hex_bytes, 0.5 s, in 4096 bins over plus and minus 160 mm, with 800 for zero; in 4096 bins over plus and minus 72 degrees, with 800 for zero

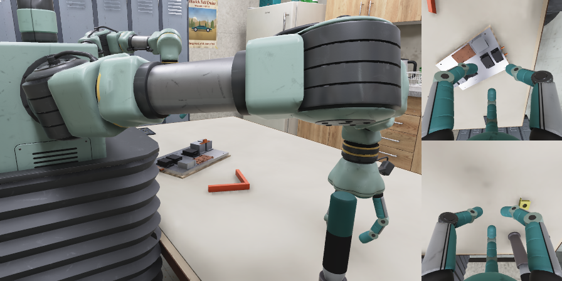R 269 333 541, 0 100 0, -2 0 -100, 38, tips 0 -27 147, 24 13 146, -23 13 146. L -137 212 1090, 0 100 0, -60 0 -80, 58, tips 0 37 146, 32 -19 147, -32 -18 147. Base. Camera 421, 0 27 96, 100 -1 0

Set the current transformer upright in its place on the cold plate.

8B0AA296E7F98025D0BAA800800800800800800800800800800800800800800800973800800800800800800800800800800800800
